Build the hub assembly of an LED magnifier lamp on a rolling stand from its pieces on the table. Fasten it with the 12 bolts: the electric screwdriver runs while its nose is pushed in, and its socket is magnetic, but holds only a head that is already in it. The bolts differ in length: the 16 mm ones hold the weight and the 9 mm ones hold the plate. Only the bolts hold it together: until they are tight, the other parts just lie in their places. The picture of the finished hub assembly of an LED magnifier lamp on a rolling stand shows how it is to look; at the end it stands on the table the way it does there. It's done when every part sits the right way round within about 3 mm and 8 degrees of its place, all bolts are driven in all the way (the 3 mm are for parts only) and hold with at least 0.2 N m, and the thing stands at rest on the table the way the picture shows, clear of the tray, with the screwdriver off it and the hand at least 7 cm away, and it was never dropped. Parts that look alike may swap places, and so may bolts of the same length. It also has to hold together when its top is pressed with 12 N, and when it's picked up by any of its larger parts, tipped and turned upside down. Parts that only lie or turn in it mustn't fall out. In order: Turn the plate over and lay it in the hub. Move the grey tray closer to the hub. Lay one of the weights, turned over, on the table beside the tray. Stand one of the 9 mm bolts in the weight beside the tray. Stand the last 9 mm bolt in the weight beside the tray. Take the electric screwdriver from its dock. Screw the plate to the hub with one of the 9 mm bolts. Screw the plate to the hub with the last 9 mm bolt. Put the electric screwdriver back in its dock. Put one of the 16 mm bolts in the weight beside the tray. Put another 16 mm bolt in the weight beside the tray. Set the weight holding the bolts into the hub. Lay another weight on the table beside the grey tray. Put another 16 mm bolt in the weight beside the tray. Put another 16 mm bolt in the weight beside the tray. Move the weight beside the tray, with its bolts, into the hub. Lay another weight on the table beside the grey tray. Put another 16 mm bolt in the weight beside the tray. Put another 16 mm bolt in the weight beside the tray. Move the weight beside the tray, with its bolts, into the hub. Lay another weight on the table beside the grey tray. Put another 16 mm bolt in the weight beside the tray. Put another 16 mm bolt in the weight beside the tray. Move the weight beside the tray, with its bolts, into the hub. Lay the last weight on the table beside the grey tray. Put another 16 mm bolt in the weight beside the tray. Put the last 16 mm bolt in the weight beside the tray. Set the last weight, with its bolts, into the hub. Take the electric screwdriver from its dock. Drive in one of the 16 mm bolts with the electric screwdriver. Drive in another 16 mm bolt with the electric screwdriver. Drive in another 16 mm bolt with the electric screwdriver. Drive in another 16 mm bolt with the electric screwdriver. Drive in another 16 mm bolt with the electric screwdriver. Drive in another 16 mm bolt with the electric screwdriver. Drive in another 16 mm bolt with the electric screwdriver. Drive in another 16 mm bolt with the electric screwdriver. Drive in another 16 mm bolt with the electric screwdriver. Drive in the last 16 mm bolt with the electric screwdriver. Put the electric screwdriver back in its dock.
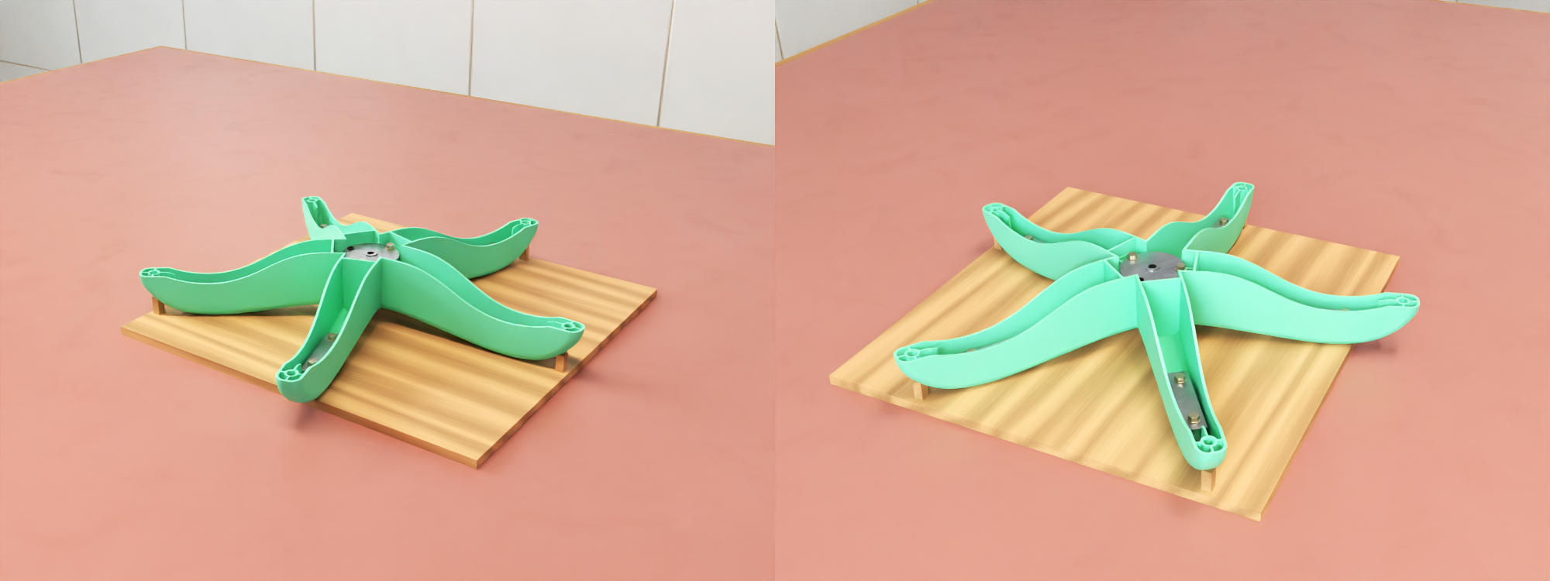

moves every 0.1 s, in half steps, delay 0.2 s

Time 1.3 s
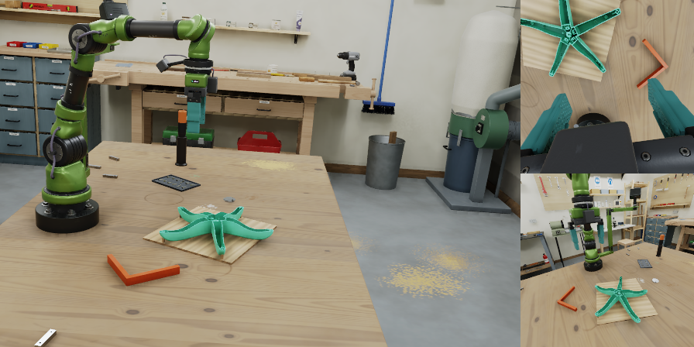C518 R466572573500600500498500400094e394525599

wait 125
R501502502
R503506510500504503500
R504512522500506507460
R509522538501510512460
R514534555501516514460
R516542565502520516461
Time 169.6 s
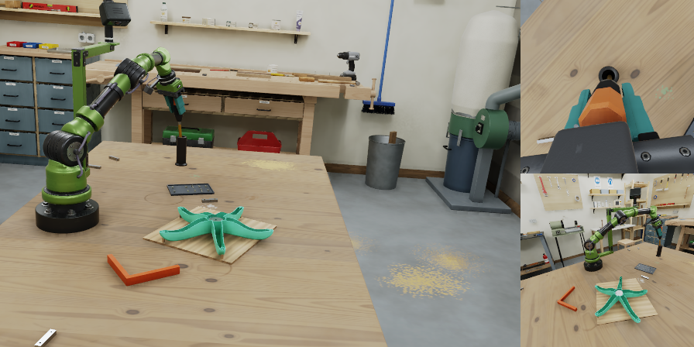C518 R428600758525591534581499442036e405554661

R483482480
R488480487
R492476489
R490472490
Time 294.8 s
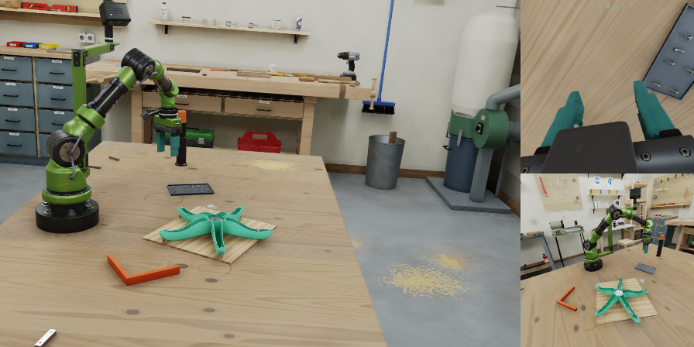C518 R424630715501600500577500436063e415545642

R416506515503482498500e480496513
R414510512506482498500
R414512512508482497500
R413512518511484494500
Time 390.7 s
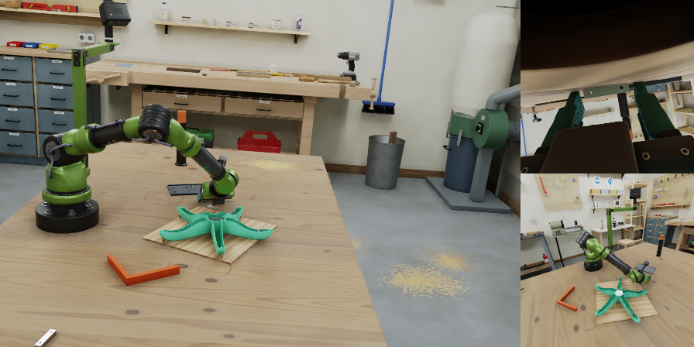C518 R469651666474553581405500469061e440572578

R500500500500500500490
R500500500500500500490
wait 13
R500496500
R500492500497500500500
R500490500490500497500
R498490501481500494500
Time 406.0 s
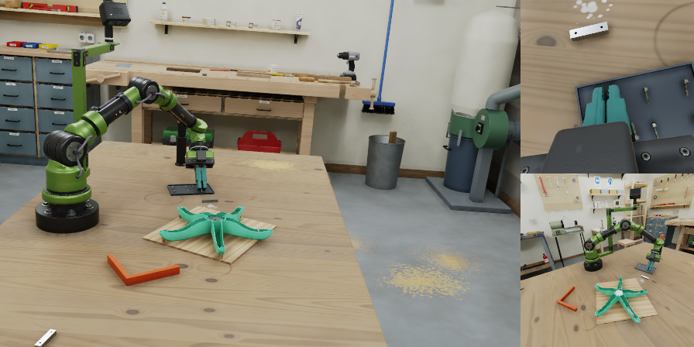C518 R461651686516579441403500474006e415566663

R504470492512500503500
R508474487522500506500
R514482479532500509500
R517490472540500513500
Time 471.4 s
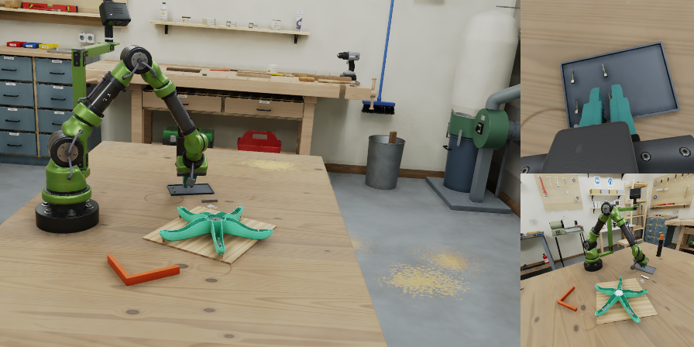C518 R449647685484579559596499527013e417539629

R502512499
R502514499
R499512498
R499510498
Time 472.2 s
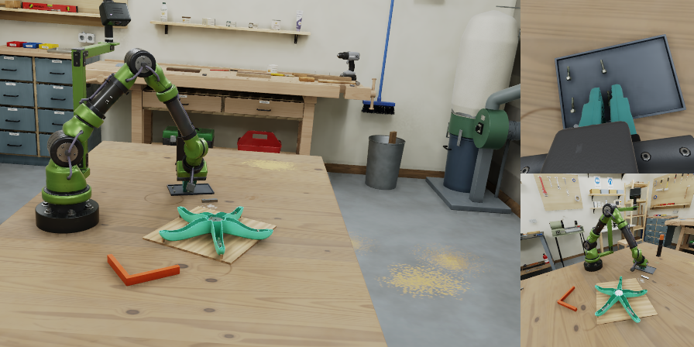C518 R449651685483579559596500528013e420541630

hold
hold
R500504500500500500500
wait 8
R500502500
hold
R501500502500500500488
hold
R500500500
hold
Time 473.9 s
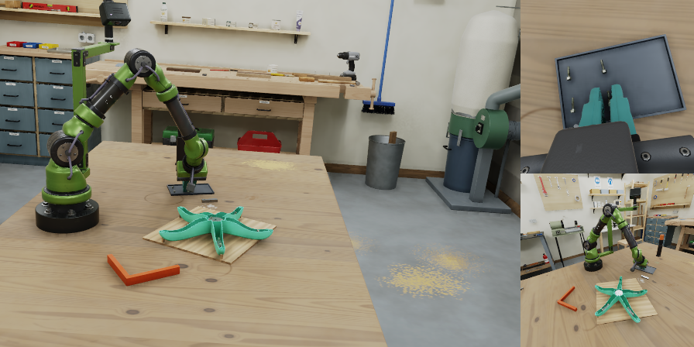C518 R449651685483579559596500528013e419542630

hold
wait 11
R500494500
R500488500
R502478499497500500500
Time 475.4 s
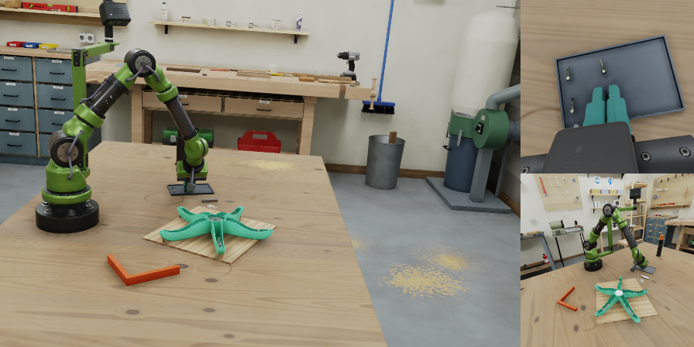C518 R449651685483579559596500528006e419542630

R504472499493500498500
R509470498485500496500
R514472495476500495500
R517478490468500491500
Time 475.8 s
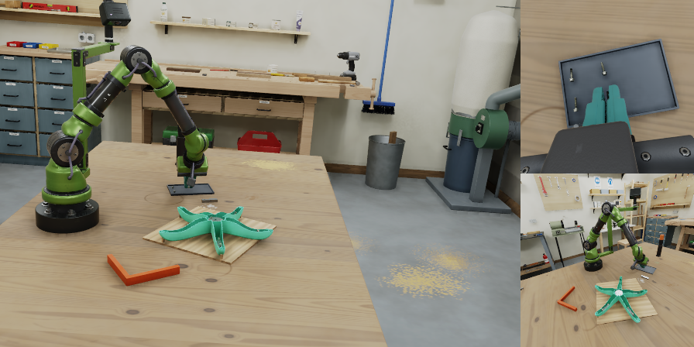C518 R449646684484581556596500527006e414538631

R522484486459498488500
R526490485455498486500
R526494485454500485500
R528496484452500486500
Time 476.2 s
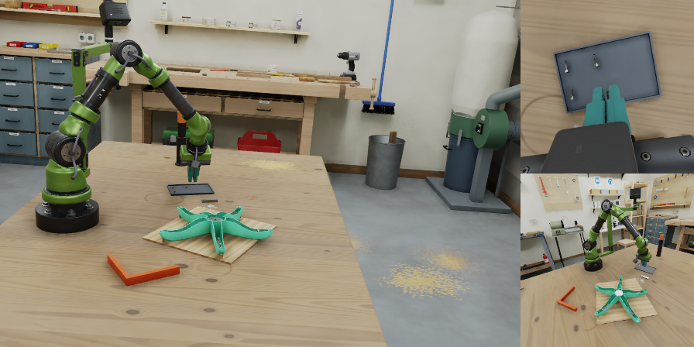C518 R453641682489592536596500528006e408536635

R528498484452500486500e492522543
R527500482452500486500e505526536
R527500482455500486500e508530537
R526502485455498486500e511536542
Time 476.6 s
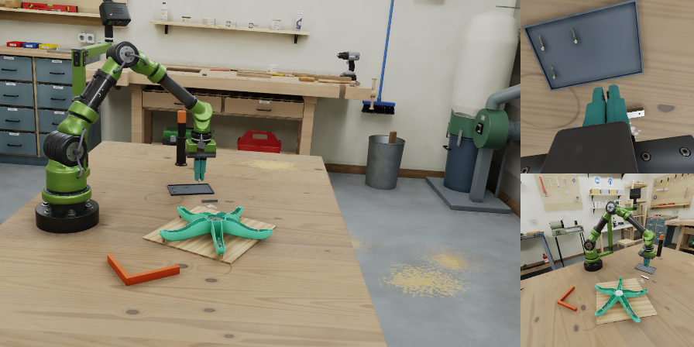C518 R459640679499600501596500528006e404540645

R526504485452498486500e514544542
R528506484452500486500e517550542
R526510485454500485500e520556540
R523514488458498487500e522556536
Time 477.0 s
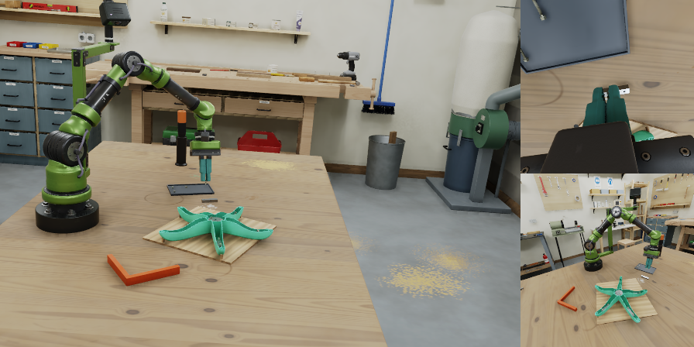C518 R465641676510594466596500529006e406547654

R522518489464498489500e523556530
R517520492474500492500
R511522494484500495500e514534515
R506518498
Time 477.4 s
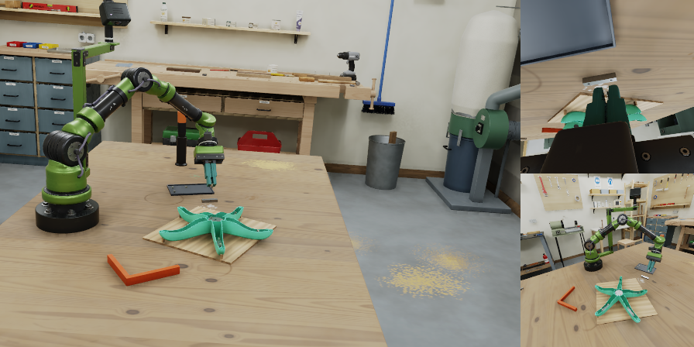C518 R470643673518577439596500529006e411560662

R502514499
Re506502495
hold
hold
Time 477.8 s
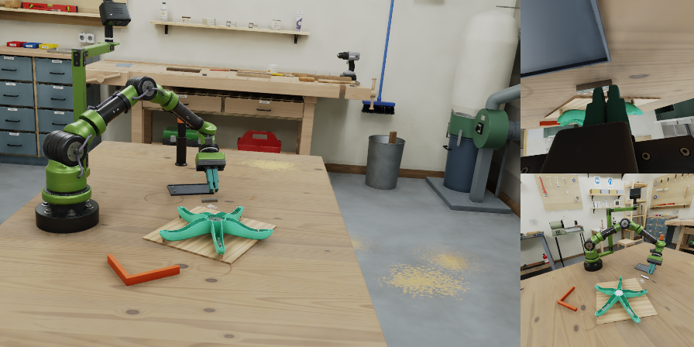C518 R472648672520572433596500529006e414565664

hold
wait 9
R501502494
R504504489e508496491
R505504484
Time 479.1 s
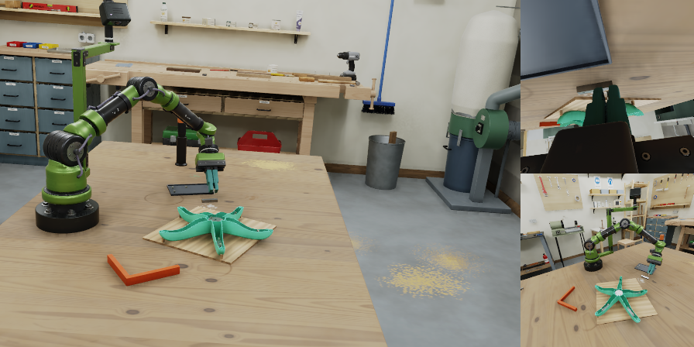C518 R472648672520572433596500529006e414565664

R504504479e514492485
R504506482
R503510488
R501510494
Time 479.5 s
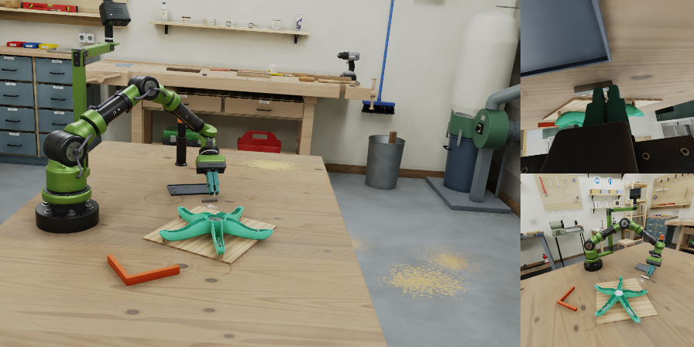C518 R473648669520572433596500529006e416564661

R499508498
R500506500
hold
R500502500
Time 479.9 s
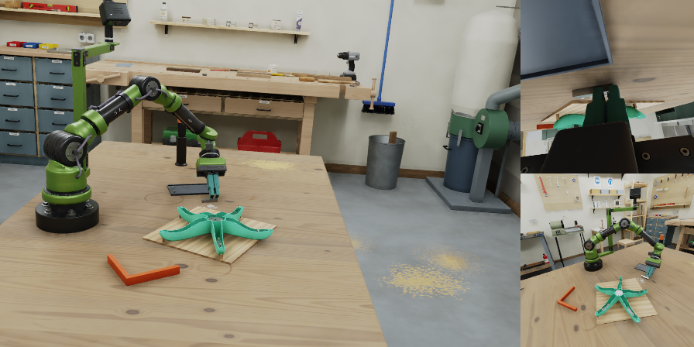C518 R473650667520572433596500529006e417564660

hold
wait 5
R501502502
R501502502500500500514
R500502500500500500506
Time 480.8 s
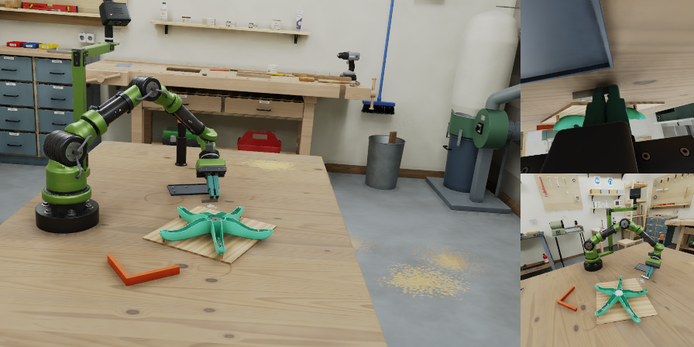C518 R473651667520572433596500529006e417564661

hold
hold
hold
hold
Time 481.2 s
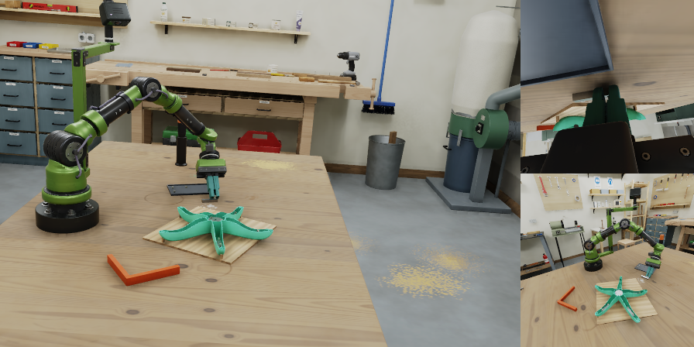C518 R473651667520572433596500529009e417565661

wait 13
R500498500
R500492500
R500486500
R498480501
R496474505506500501500
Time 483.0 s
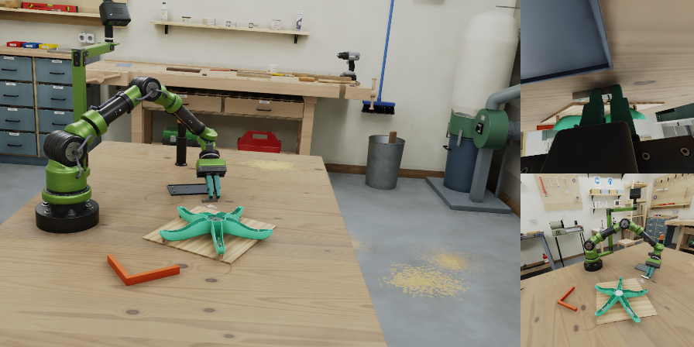C518 R473651667520572433596500529012e417564661

R490472510516498505500
R484476515526496508500
R475484524534496512500
R472492529541496514500
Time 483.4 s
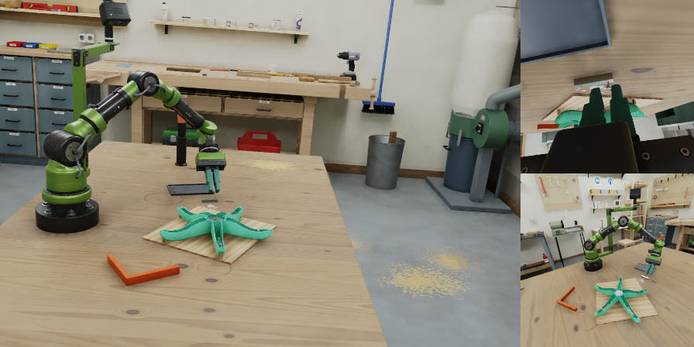C518 R472645668519576438596500529012e416559658

R470496533545496516500
R468498534548496517500
R468498534548496517500
R467496532546496518500
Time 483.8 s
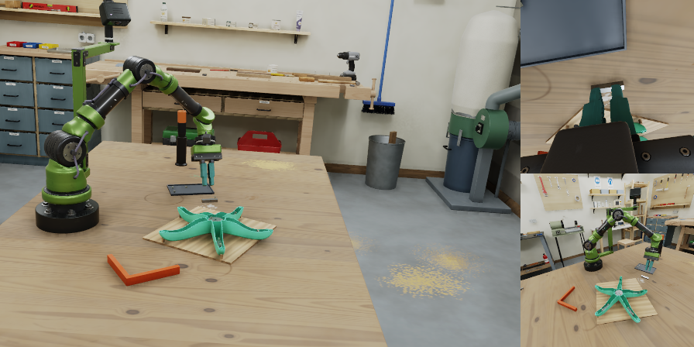C518 R466643674512592464594500533012e415548647

R467496532546496518500
R465498534546496518500
R465498534546496518500
R465498534546496518500
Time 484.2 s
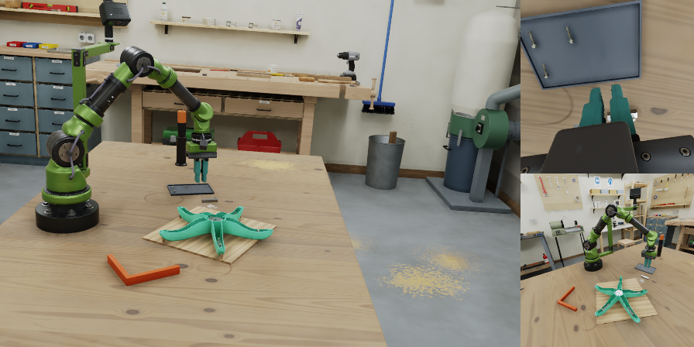C518 R459643682500600499593500536012e417541634

R467498532544496519500
R468500531543496520500
R470506527539496518500
R475512524534496515500
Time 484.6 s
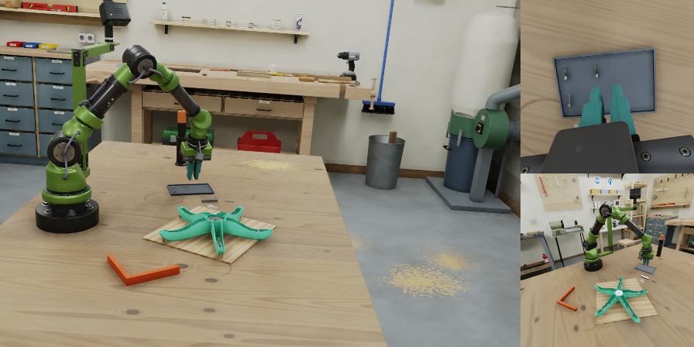C518 R451642689486594533592500539012e422541622

R485516516524498509500
R492520509514498505500
R495518504
R498512501501500502500
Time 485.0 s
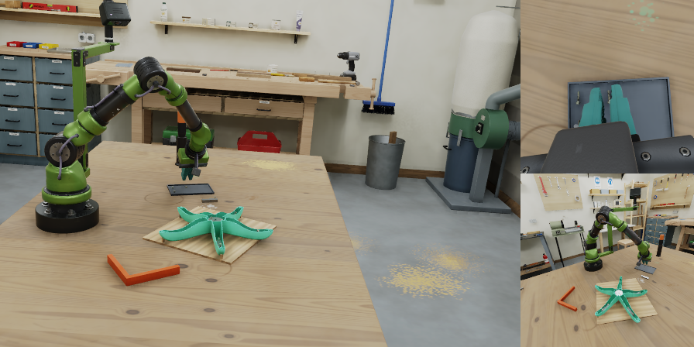C518 R446645695475580555591500541012e433549611

R500508500
hold
R500500500
hold
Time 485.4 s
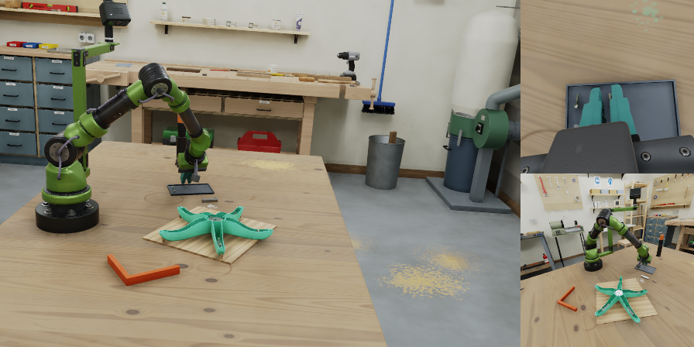C518 R445648695474579556591500542012e434551610

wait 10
R500504500
R502510499
R500514497
R499516498
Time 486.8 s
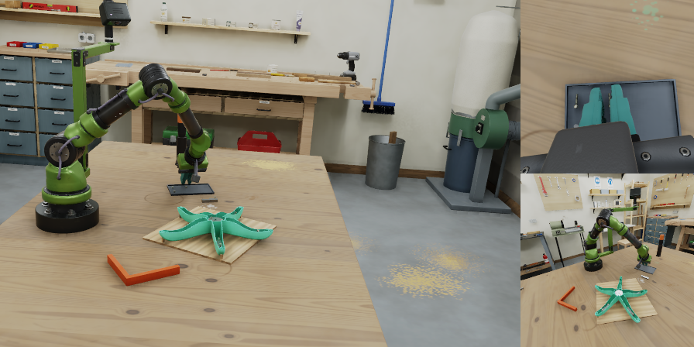C518 R445648695474579556591500542012e434551611

R500514500
R500510500
hold
R500504500
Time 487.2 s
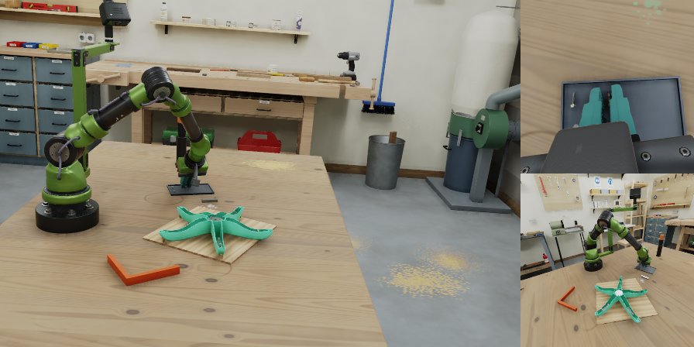C518 R445651695474579556591500542012e436553611

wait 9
R500502500500500500488
hold
R500500500
hold
hold
hold
hold
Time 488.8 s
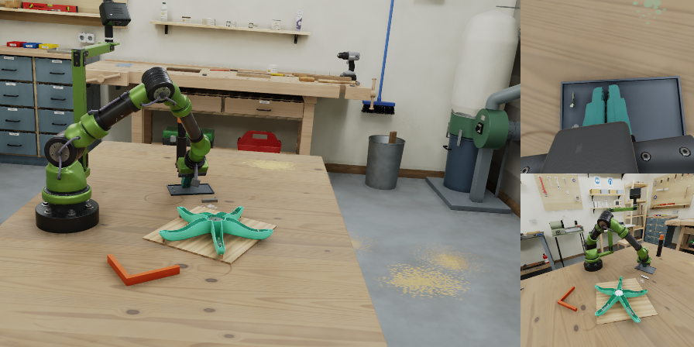C518 R445651695474579556591500542007e436553611

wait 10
R500496500
R500492500
R502482499499500498500
R503472498496500498500
R505470494489500496500
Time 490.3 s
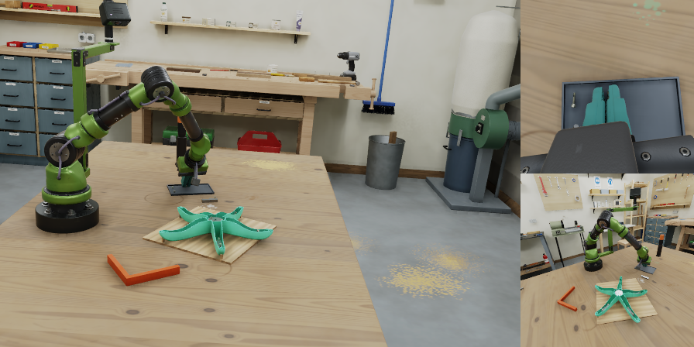C518 R445649695475579556591500542006e434552611

R508470487481502492500
R513476480470504487500
R519484476462504483500
R521488472457504482500
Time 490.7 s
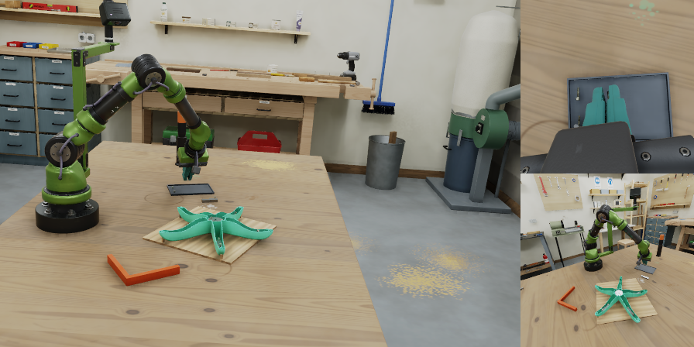C518 R447643692479586547591500541006e429545614

R520490470454504482500
R520494470454504482500
R522498469454504482500
R523498470454504482500
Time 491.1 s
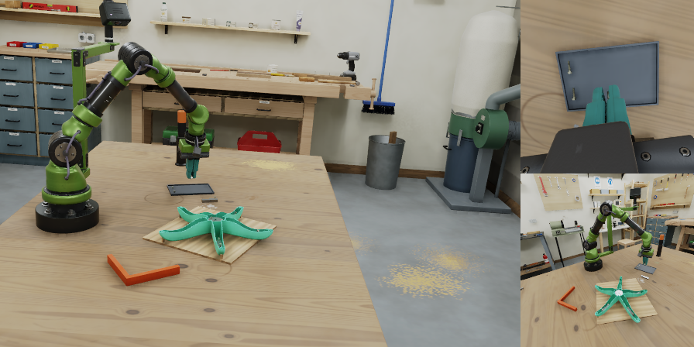C518 R451641686493598517593500538006e417538626

R523500470454504482500
R520504470454504482500
R520504470454504482500
R520506470455504484500
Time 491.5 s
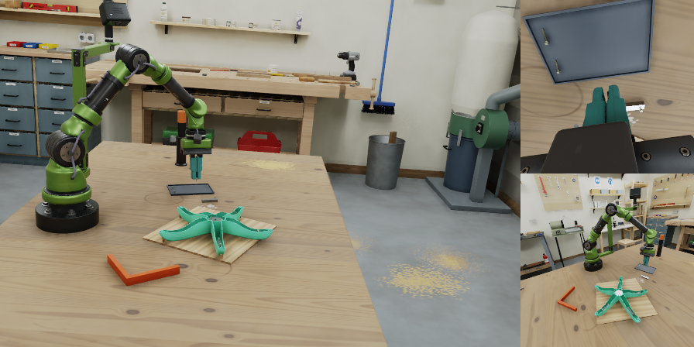C518 R457640679508597478594500534006e412541641

R518508471454504485500
R517514472456504485500
R515518476463504488500
R511520482471502492500e509544536
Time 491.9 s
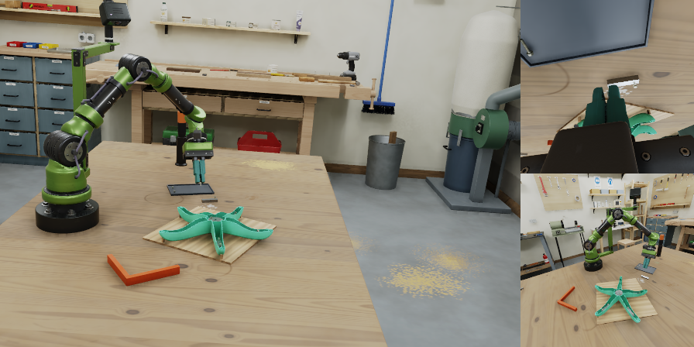C518 R461642673517584449595500531006e412548650

R507522490481502494500
R504520495490500497500
R503516498
R503510500500500500500
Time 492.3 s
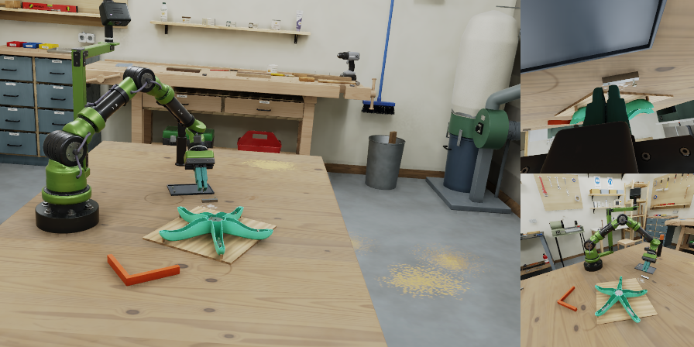C518 R463646670520572433596500529006e413557659

hold
hold
hold
hold
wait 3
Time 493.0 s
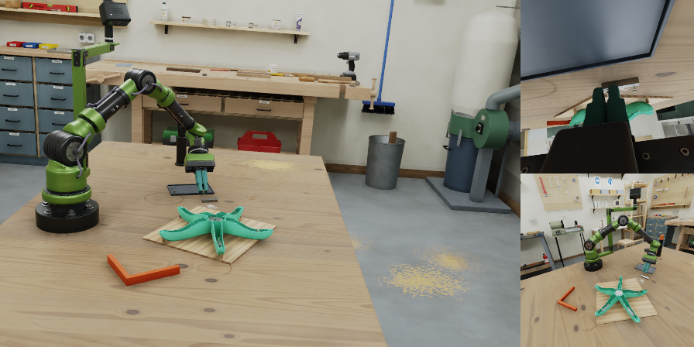C518 R463648669520571433596500529006e413559660

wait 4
R500500497
R501500492
R504502485
R504504479
R506506481
R503508488
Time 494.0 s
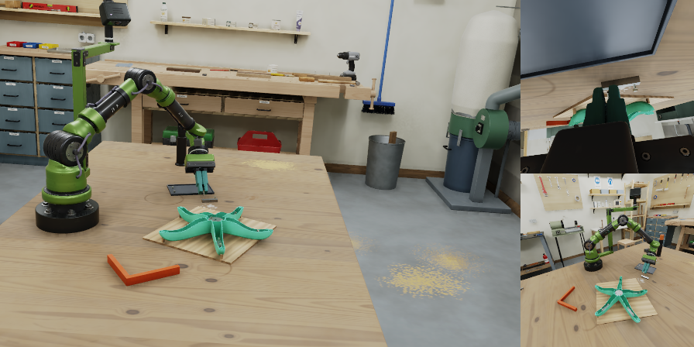C518 R464648668520571433596500529006e414558659

R502508493
R502508499
R500506500
R498504501
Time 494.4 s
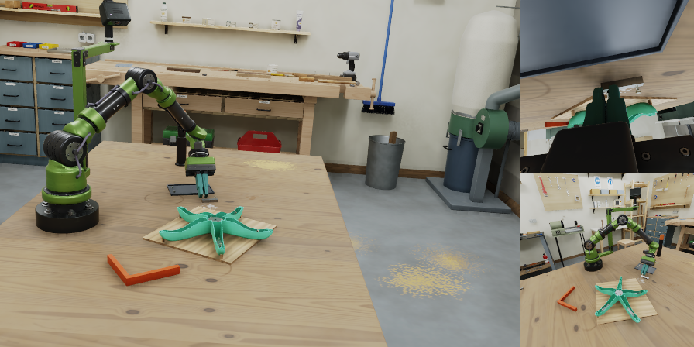C518 R464650665520571433596500529006e415558658

hold
hold
R500500500
hold
